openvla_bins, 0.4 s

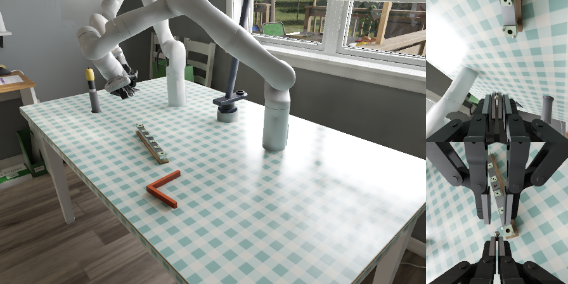R -348 -215 1345, 42 91 -5, -91 42 -3, 2. L -341 -205 1287, 12 33 94, -91 41 -3, 15. Camera 1339, -1 -90 -44

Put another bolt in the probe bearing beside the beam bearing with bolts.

128 128 128 128 128 128 0 129 130 132 130 128 128 45
